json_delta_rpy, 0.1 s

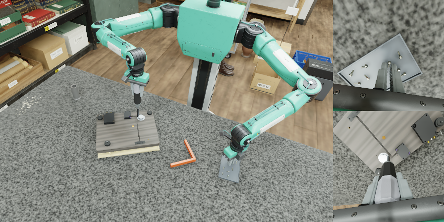R 566 -190 990, -1 -1 -100, 9 -100 0, 32. L 601 350 775, 1 2 -100, -81 59 0, 7. Base. Camera 1359 272 1751, -67 -25 -69, -40 91 6

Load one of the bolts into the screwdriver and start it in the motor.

{"right": {"position": {"x": 0.3, "y": -0.8, "z": -1.4}, "grip": 0.20}, "left": {"grip": 0.08}}
